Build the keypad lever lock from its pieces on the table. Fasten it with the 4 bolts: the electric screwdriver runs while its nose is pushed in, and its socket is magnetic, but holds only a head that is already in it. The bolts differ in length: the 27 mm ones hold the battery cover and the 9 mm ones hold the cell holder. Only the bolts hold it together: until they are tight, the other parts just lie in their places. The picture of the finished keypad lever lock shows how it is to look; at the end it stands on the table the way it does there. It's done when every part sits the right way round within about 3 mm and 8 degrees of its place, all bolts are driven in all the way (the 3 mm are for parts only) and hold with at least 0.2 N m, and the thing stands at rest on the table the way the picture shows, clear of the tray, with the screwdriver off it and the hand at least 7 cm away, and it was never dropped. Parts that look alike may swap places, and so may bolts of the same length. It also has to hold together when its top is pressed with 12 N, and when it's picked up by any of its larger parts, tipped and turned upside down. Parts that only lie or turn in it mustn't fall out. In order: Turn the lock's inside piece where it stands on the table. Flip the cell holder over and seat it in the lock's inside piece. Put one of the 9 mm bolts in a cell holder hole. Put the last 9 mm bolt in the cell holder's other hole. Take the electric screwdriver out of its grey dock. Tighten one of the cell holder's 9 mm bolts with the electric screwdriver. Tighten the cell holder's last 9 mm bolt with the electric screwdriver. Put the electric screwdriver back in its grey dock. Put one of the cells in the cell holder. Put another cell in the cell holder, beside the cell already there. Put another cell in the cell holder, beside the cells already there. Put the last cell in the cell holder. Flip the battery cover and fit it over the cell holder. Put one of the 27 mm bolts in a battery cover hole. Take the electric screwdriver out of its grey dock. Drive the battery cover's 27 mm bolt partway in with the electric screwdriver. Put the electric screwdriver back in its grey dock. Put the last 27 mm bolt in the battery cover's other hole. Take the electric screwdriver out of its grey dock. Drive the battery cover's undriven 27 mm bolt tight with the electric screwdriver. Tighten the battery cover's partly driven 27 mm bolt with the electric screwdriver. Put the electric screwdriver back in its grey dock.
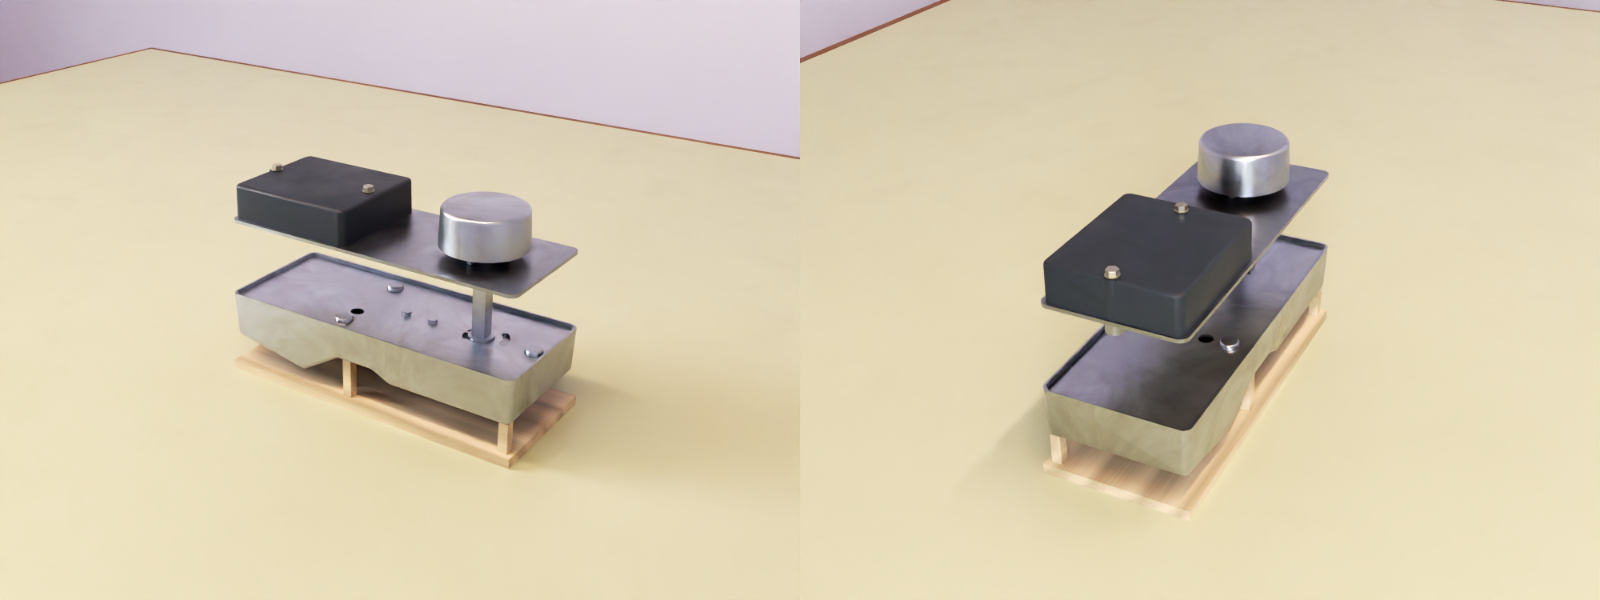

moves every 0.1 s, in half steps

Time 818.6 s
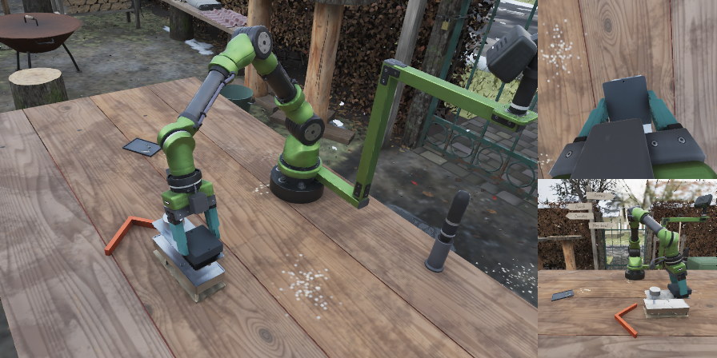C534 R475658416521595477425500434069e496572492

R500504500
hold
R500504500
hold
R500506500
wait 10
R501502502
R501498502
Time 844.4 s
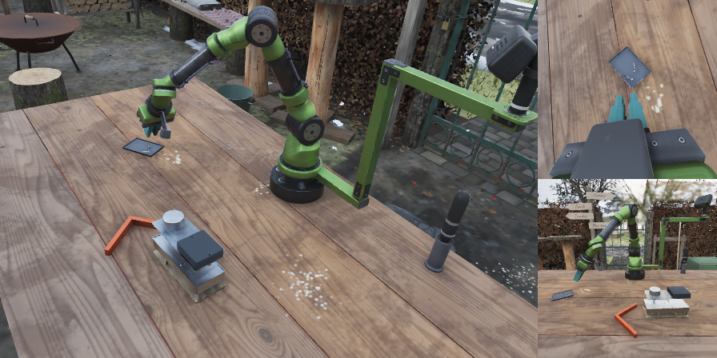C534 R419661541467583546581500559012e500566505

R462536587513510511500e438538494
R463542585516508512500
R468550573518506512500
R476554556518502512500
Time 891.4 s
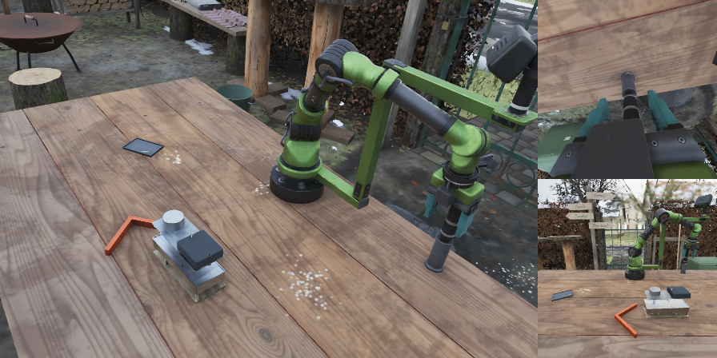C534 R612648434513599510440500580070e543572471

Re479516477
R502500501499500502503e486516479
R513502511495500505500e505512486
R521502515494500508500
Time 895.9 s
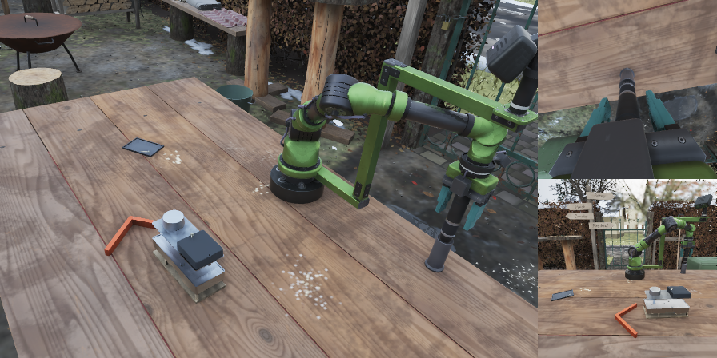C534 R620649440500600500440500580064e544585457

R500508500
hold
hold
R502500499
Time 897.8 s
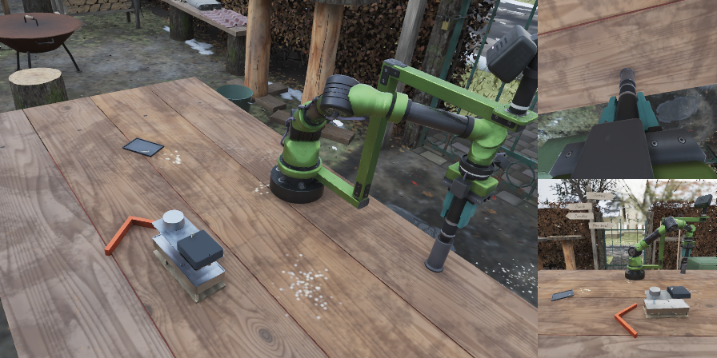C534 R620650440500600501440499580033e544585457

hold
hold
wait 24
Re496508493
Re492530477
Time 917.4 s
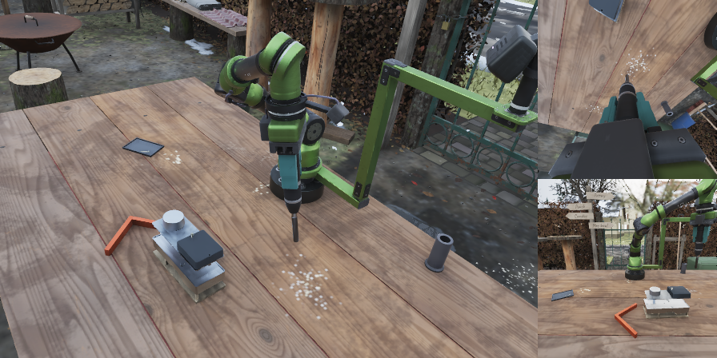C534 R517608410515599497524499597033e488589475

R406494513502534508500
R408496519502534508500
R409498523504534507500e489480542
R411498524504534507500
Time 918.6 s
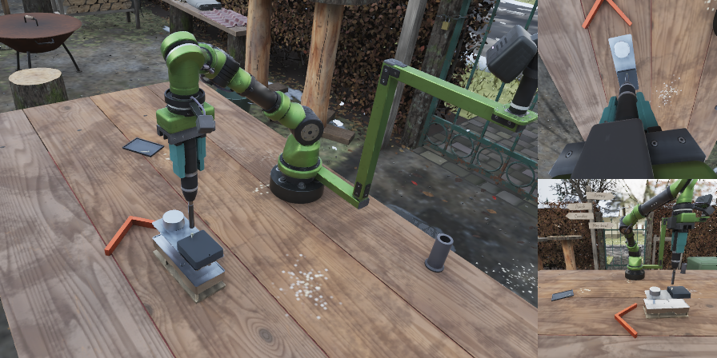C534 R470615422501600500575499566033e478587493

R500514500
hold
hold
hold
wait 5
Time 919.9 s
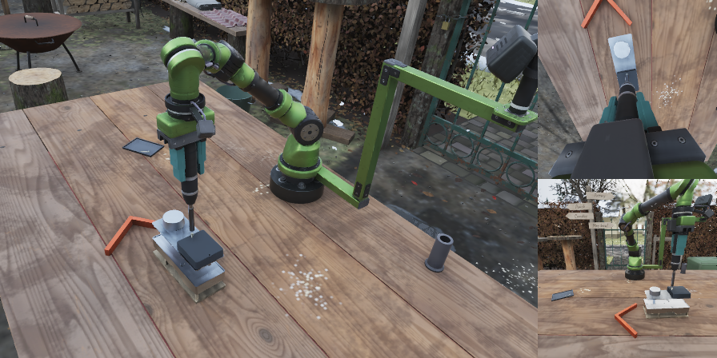C534 R470617422501600500575499566033e480584495

Re531464506
Re532466504
Re535468501
Re537470500
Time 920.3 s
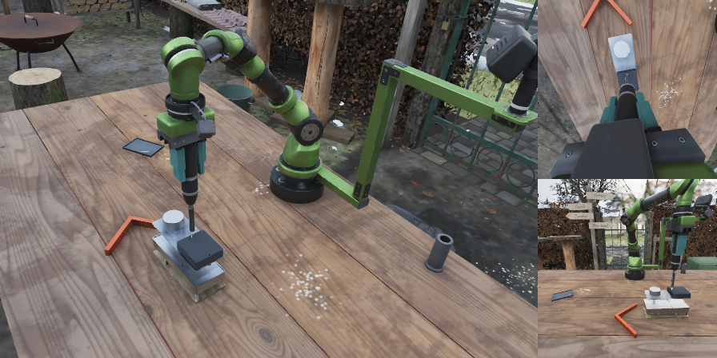C534 R470617422501600500575499566033e487577496

Re537472498
R500498500e538474494
Re539476491
Re537480492
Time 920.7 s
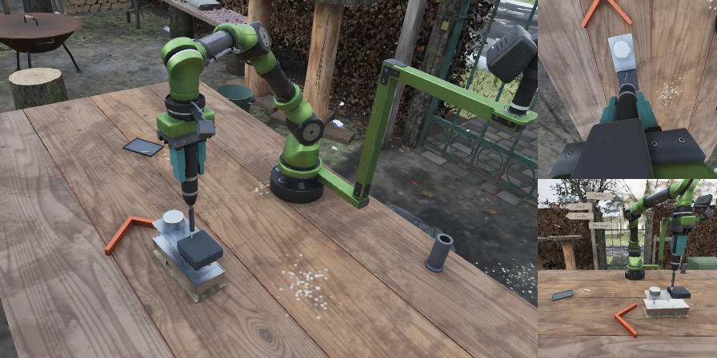C534 R470617422501600500575499566033e496571494

Re537482490
Re536484488
Re534486489
Re528490488
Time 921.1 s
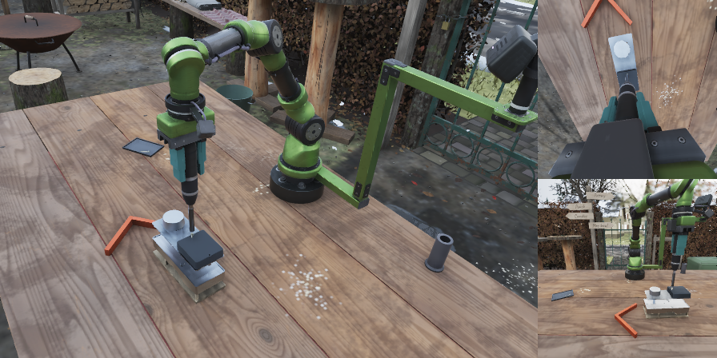C534 R470617422501600500575499566033e502568492

hold
hold
hold
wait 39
R500500500
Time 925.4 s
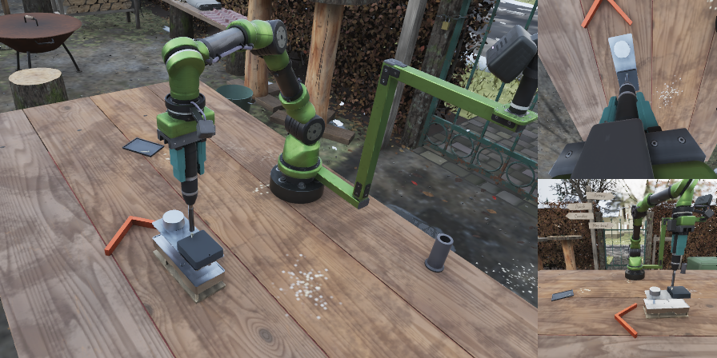C534 R470617422501600500575499566033e505567491

R500506500
R498514501
R498514501
R501510502
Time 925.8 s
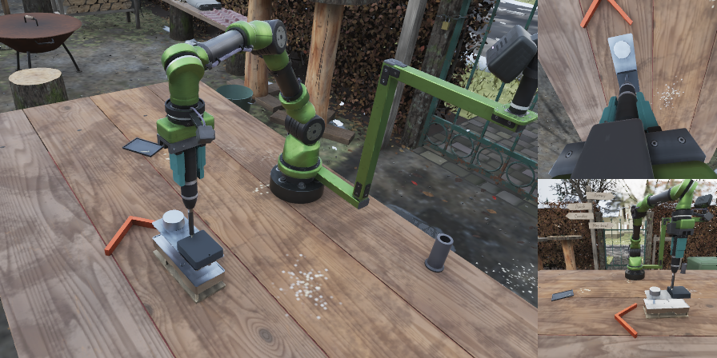C534 R470619422501600500575499566033e505567491

R500508500
R500510500
hold
hold
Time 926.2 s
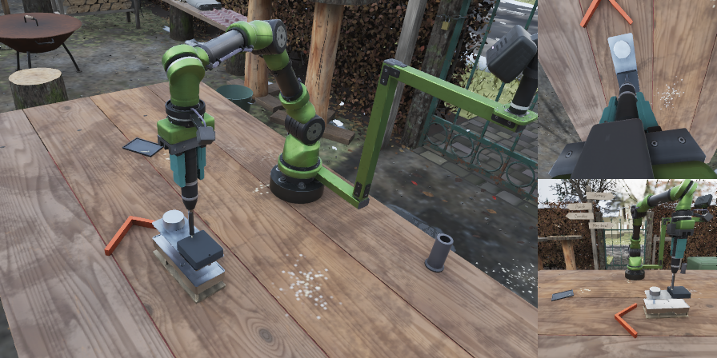C534 R470620422501600500575499566033e505567491

R500508500
hold
R500506500500500500500
hold
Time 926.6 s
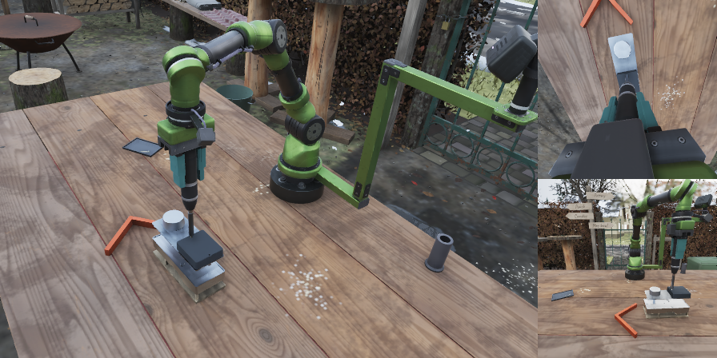C534 R470620422501600500575500566033e505567491

R500508500
hold
hold
hold
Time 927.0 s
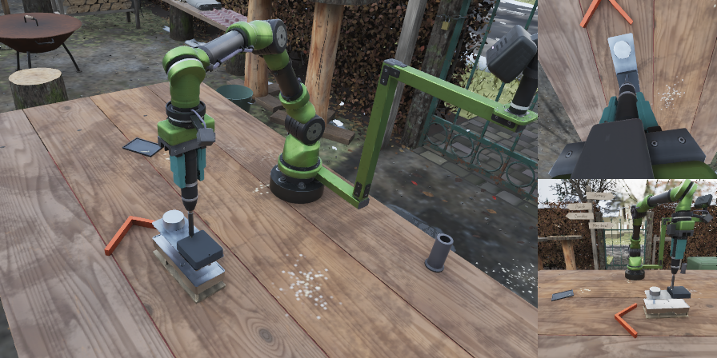C534 R470621422501600500575500566033e505567491

R500508500
hold
hold
hold
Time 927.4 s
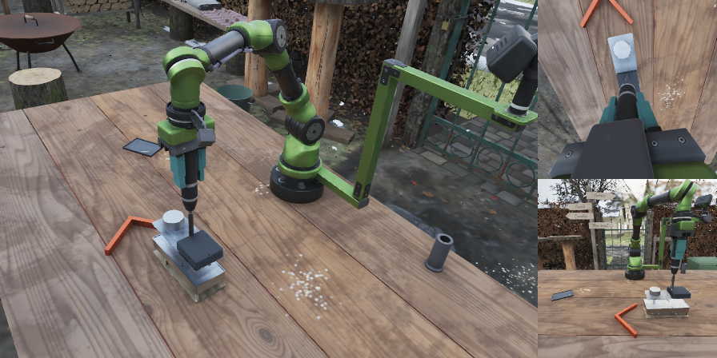C534 R470621422501600500575500566033e505567491

R500508500
hold
hold
hold
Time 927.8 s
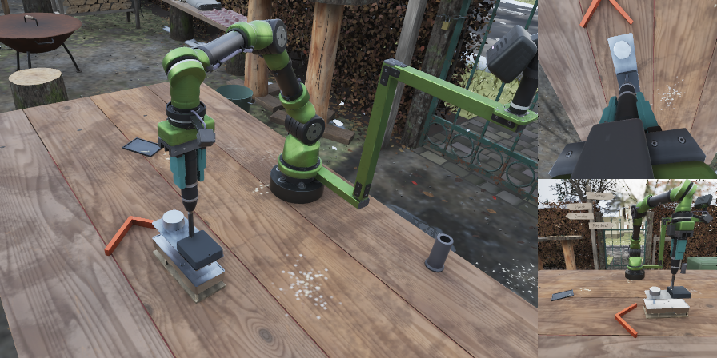C534 R470621422501600500575500566033e505567491

R500508500
hold
hold
hold
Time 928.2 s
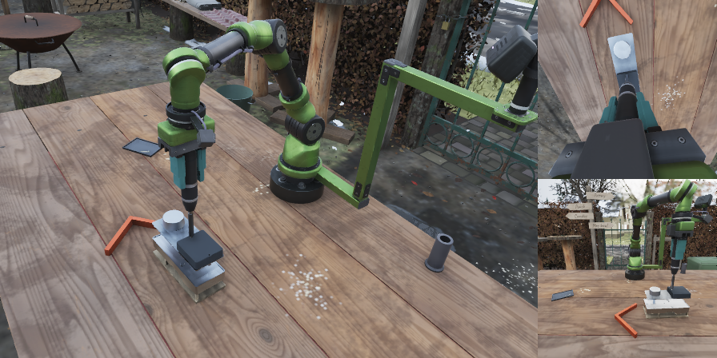C534 R470621422501600500575500566033e505567492

hold
R500508500
hold
hold
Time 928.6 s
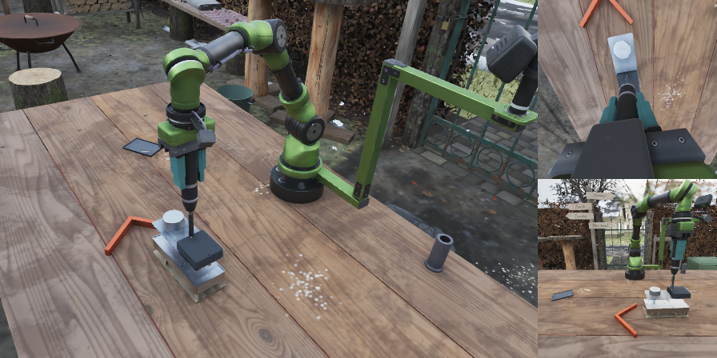C534 R470621422501600500575500566033e505567492

hold
hold
Re550490472
hold
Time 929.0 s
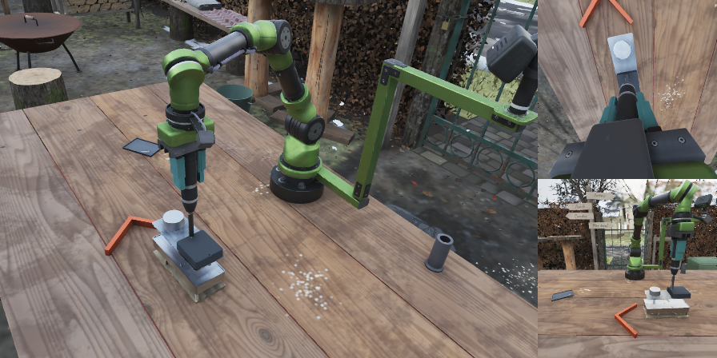C534 R470622422501600500575500566033e507567490

hold
hold
R500504500
R500490500
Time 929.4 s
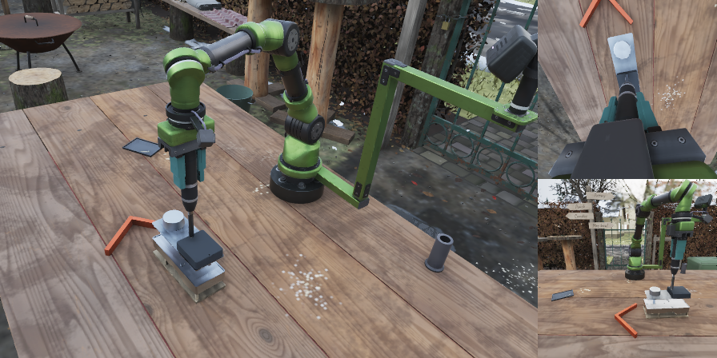C534 R470621422501600500575500566033e511566488

R502474499
R507456496500498500500
R519450493498492499500
R550464484497480497500
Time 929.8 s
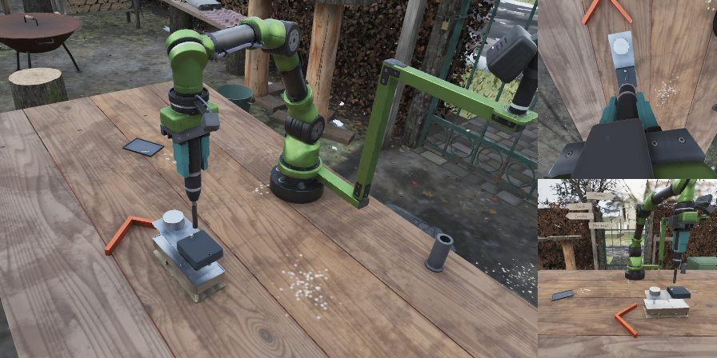C534 R473613421502600499572500569033e512566488

R580482476495470495500
R595492470494464493500
R595492470494464493500
R598494471495464491500
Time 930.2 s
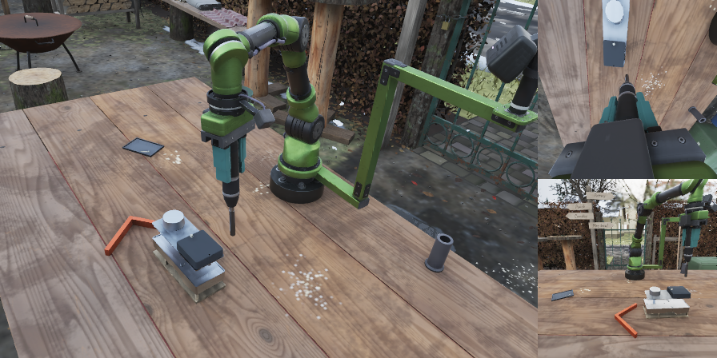C534 R491611415506600496554500584033e517564489

R598494473495464491500
R597496476495462491500
R598500477497462490500
R599502481497464490500
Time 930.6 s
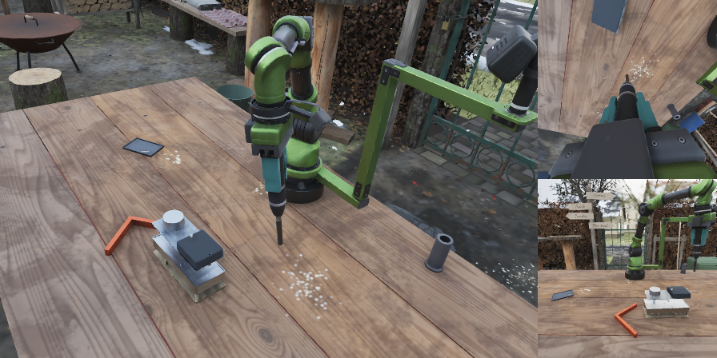C534 R515611410515599496525500597033e521563488

R598504486497464490500
R595506493499464490500
R594510495500464492500
R593512499500466492500
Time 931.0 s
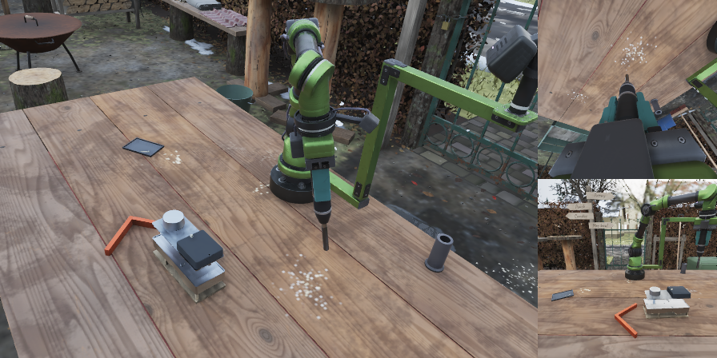C534 R533613408521598500501500600033e524564485

R594514503500466492500
R591516508502466491500
R590518511502466491500
R588520511502468491500
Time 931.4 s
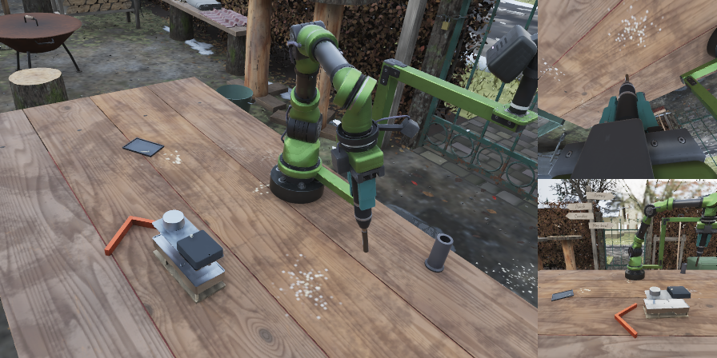C534 R554617410526596507475500597033e527565482

R587520514502468491500
R587520516504468491500
R585520516504470493500
R581518517504472493500
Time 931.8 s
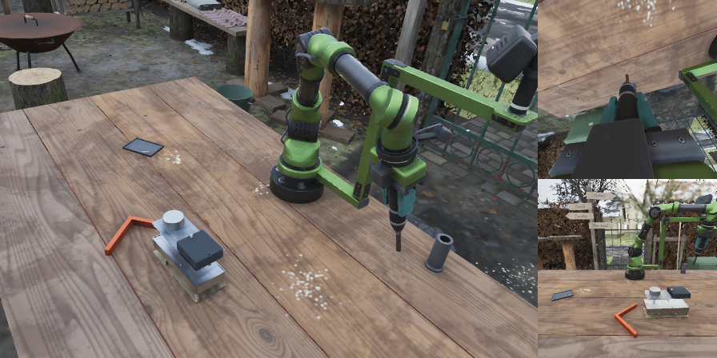C534 R575622413529594517451499587033e531567477

R578516520502476493500e514514475
R571512524501482496500
R564508528501488498500
R555506528501494498500
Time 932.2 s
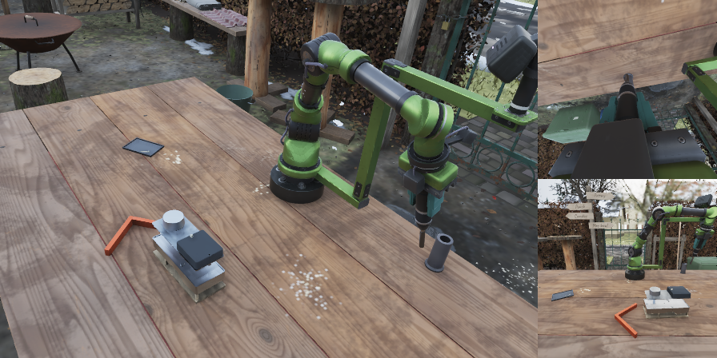C534 R590625419529593522440500580033e535569474

R550504530
R546502531
R546502531502498499500
R543502530
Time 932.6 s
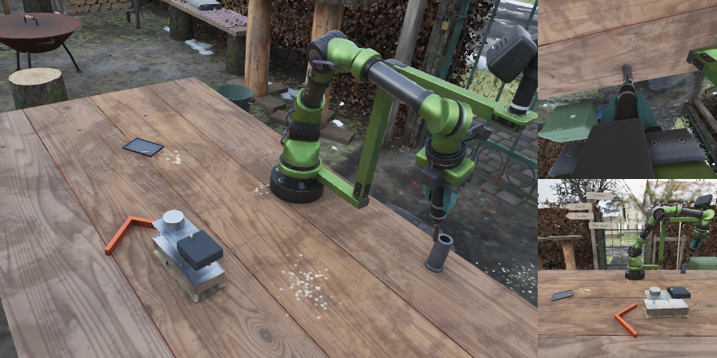C534 R600626426529593523439499579033e538568475

R543502530
R536500525
R528500517
R515500510
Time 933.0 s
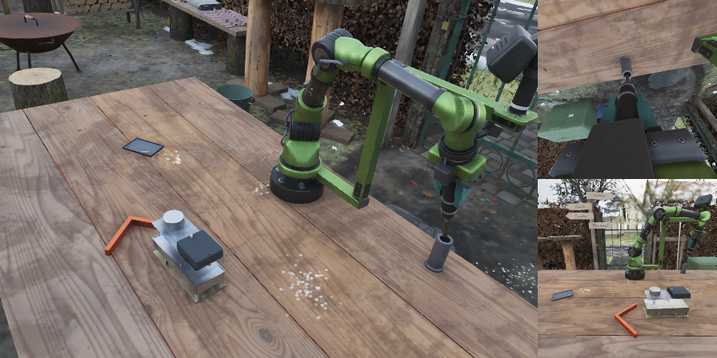C534 R608627431529593523439499579033e541568477

hold
hold
hold
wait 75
Re487504491
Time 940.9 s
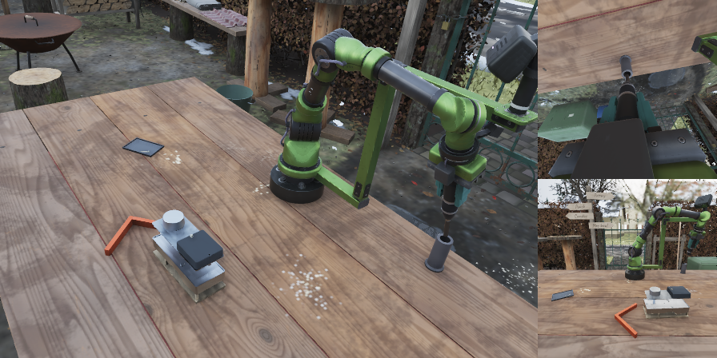C534 R608627431529593523439499579033e541568477

Re476510482
Re471514477
Re470518473
Re471522471
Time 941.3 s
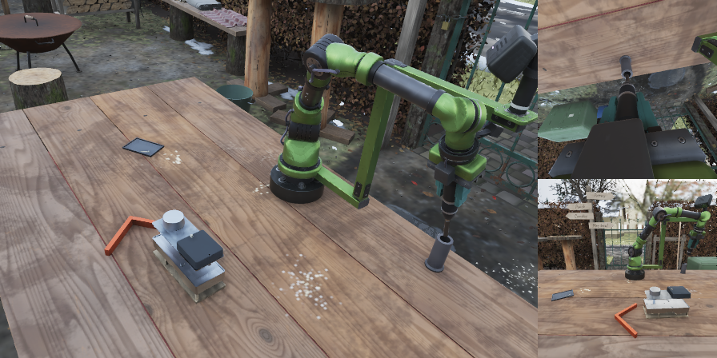C534 R608627431529593523439499579033e535571472

Re471524471
Re473526470
Re475530469
Re476532467
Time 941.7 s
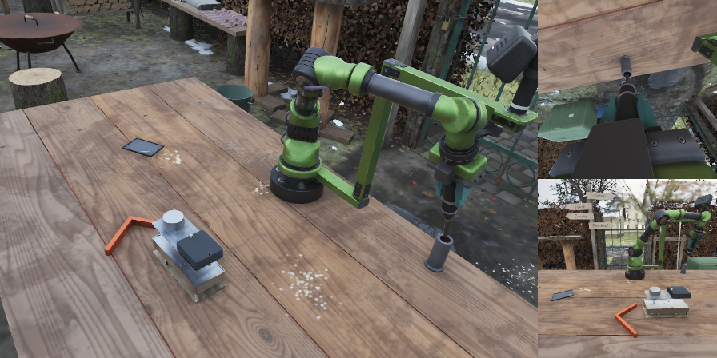C534 R608627431529593523439499579033e530576465

Re478536467
Re485528475
hold
hold
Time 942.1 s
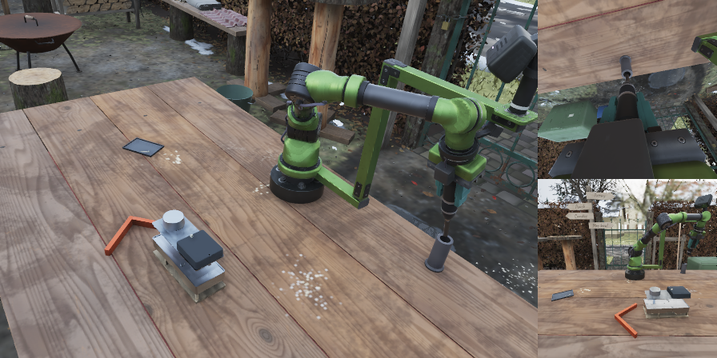C534 R608627431529593523439499579033e526582460

hold
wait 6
Re496508495
Re492516488
Re491522484
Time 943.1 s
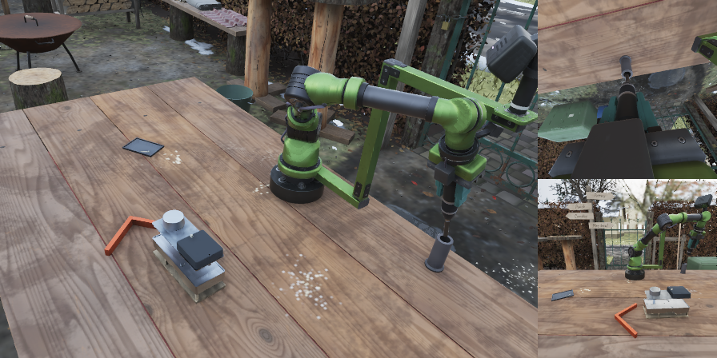C534 R608627431529593523439499579033e526583459

R503506503
R508516506
R510522506498500501500e498512492
R508526506
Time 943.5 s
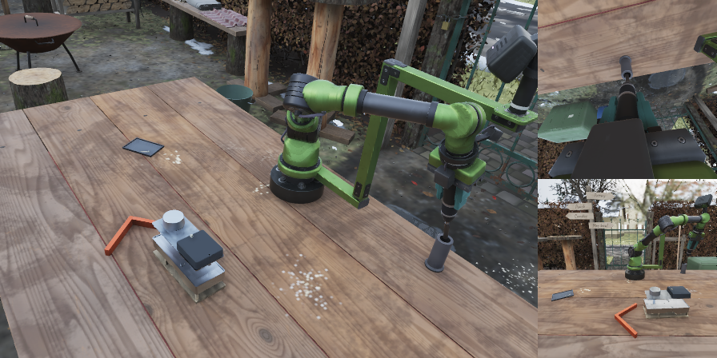C534 R609630432529593523439500580033e525586456

R508526506
R508526506501500502500
R508524506499500502500
R506520507497500503500
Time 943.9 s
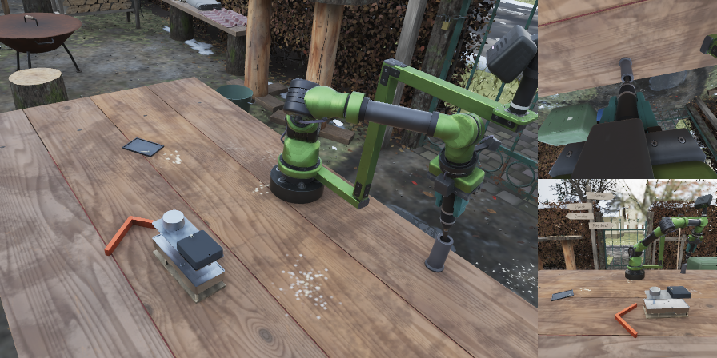C534 R611636433528594522439499579033e525588455

R505516505497500503500
R507516504497500503500
R508516506497500505500
R510514508496500507500
